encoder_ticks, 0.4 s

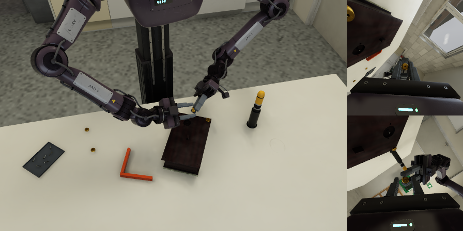R joints 53 50 -114 96 8 33 71, 340 -10 202, 0 97 -26, -86 13 49, 34. L joints 24 48 -106 102 45 10 -21, 338 12 198, 61 -77 -16, 50 22 84, 19. Torso joints 905. Base. Camera 1029 -370 1100, -59 24 -77, 39 92 -1
2647,2612,747,3143,2142,2426,2853,34,2325,2593,847,3205,2556,2158,1807,19,905,0,0,2048

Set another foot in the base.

2646,2611,748,3143,2141,2424,2854,0,2325,2593,847,3205,2556,2158,1807,0,905,0,0,2048
